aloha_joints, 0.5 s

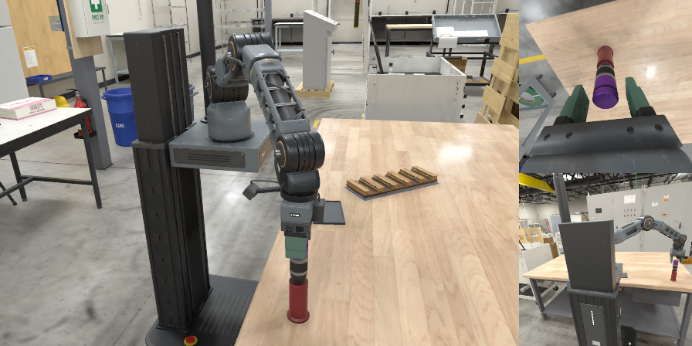R joints 59 62 58 0 60 -60, 367 -518 180, 0 0 -100, -1 100 0, 60. Torso joints 584. Base. Camera 475 -1205 616, -24 89 -38, 97 25 -3
[1.035, 1.078, 1.014, -0.003, 1.052, -1.046, 0.63, 0.584, 0.000, 0.000, 0.000]

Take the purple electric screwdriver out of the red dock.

[1.036, 1.143, 0.993, -0.003, 1.006, -1.047, 0.63, 0.584, 0.000, 0.000, -0.001]
